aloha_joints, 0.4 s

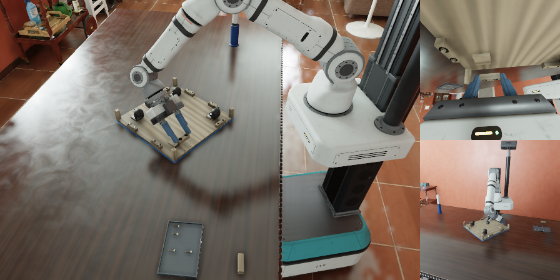R joints 9 54 86 29 78 27, 568 27 54, -43 56 -71, -79 -61 0, 46. Torso joints 455. Base. Camera 612 829 776, -13 -72 -68, -99 17 0
[0.160, 0.938, 1.504, 0.513, 1.362, 0.466, 0.42, 0.455, 0.000, 0.000, 0.000]

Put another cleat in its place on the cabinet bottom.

[0.161, 0.945, 1.502, 0.514, 1.354, 0.464, 0.36, 0.455, 0.000, 0.000, 0.000]
